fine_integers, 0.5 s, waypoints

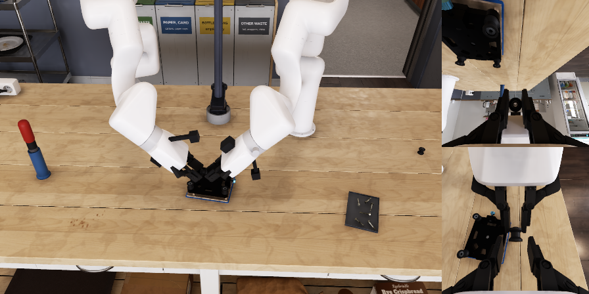R 499 -49 160, 0 71 -71, 100 0 0, 40. L 499 11 154, 0 -71 -71, 100 0 1, 20. Camera 1351 71 936, -78 -4 -63, -4 100 -1
49883,-4875,15963,-17605,-17599,-7233,4017,49916,1143,15441,17641,17513,-7247,2043

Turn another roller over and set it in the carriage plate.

49875,-4871,16062,-17692,-17533,-7269,1014,49914,1138,15447,17643,17513,-7247,985
